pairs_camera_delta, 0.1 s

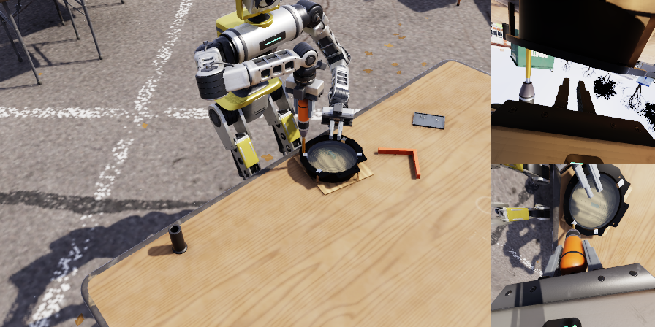R 190 -169 1538, 8 72 69, 85 32 -43, 36. L 313 -97 1654, -20 75 -63, 97 10 -20, 15. Base. Camera 1188, -8 -73 -68

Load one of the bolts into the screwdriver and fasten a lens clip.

R: position x=+0 y=+1 z=+2 grip=-10 | L: position x=+0 y=+0 z=+0 | base forward=+0 left=+0 turn_left=+0.0
